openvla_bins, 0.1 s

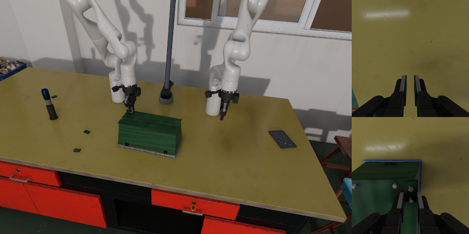R -239 -53 1172, -4 82 56, 23 -54 81, 17. L 221 -9 1034, -6 82 58, 24 -55 80, 11. Camera 809, 5 -82 -58

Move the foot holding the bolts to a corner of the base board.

128 128 128 128 129 127 96 128 128 128 128 128 128 33
